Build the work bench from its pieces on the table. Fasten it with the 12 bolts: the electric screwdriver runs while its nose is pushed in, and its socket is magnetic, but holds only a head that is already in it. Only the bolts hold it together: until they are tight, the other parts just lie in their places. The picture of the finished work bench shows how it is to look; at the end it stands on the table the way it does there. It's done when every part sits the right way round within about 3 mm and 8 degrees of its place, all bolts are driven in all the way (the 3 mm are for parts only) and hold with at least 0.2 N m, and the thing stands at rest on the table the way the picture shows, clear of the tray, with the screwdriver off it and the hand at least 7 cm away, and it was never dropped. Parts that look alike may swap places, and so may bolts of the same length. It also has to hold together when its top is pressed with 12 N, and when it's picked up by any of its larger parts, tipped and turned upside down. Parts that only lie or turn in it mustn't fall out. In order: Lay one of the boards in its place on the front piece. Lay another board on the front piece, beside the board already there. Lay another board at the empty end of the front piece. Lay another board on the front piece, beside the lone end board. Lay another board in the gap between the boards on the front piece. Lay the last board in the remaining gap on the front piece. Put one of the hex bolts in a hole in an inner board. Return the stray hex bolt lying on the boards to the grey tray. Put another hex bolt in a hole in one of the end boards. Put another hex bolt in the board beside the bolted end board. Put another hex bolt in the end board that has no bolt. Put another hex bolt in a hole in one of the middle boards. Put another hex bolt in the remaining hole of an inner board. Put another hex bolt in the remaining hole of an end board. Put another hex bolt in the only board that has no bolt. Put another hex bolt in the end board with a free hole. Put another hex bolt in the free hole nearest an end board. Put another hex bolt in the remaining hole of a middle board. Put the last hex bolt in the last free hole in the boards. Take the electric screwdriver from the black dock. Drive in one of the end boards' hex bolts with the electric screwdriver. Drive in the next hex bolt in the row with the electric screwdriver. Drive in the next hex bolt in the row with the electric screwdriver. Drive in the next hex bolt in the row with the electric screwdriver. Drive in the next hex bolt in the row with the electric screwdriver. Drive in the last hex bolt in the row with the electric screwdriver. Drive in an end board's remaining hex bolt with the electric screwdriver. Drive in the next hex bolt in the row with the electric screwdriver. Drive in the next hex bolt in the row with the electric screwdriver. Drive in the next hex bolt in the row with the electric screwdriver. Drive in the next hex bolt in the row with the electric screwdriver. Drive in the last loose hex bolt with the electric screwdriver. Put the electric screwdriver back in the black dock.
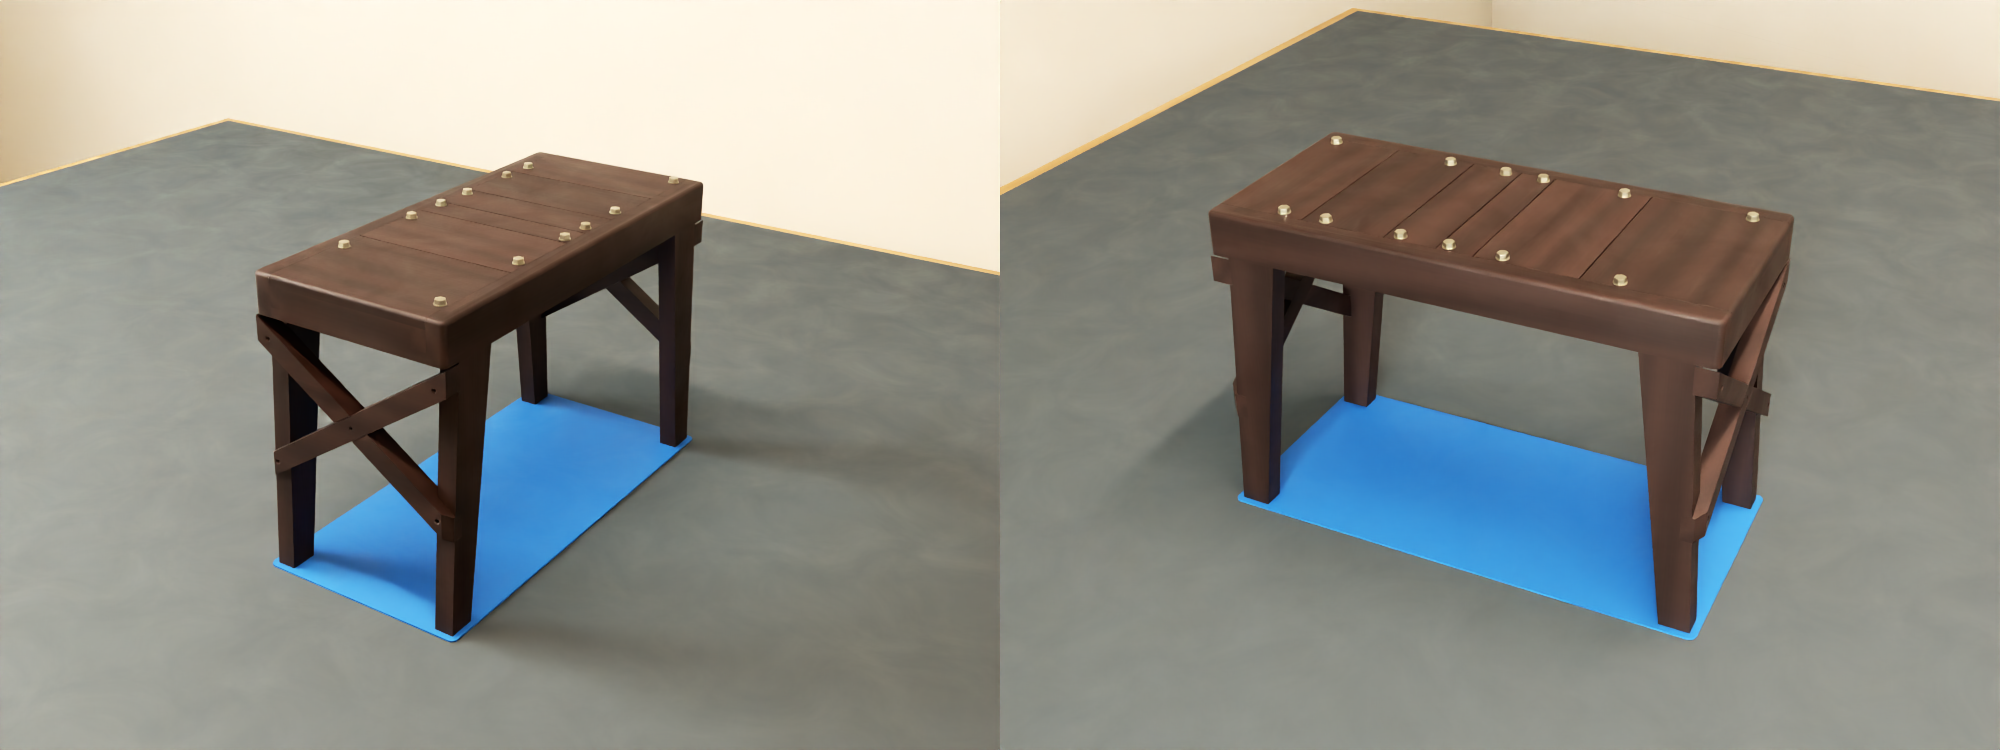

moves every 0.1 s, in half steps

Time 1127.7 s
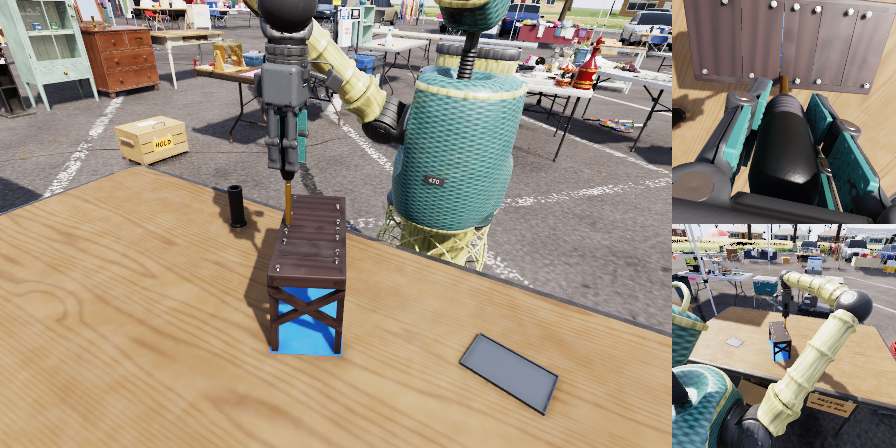C531 R484554398499600499479499402033e457495515

hold
hold
hold
hold
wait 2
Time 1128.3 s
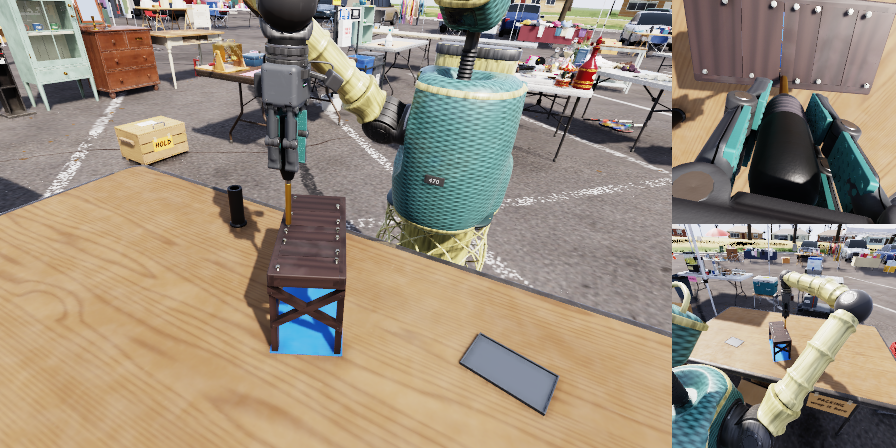C531 R484554398499600499479499402033e457495515

hold
hold
hold
hold
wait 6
